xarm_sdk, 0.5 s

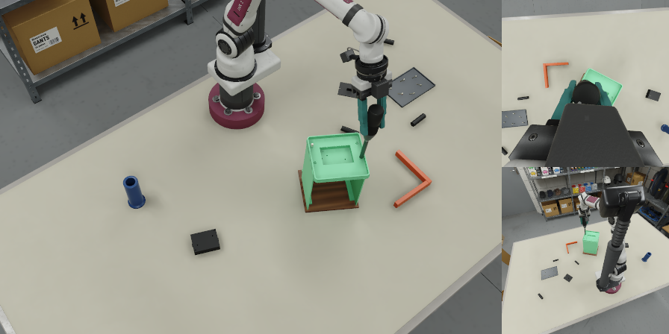R 444 65 1082, 34 -7 -94, -18 -98 1, 36. Camera 899 -643 2135, -43 33 -84, 61 79 0
arm.set_servo_cartesian([443.9, 65.3, 1081.8, 179.2, -20.3, -9.9])
arm.set_gripper_position(381)

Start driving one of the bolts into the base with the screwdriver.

arm.set_servo_cartesian([444.3, 66.0, 1086.3, 179.6, -20.4, -10.1])
arm.set_gripper_position(0)
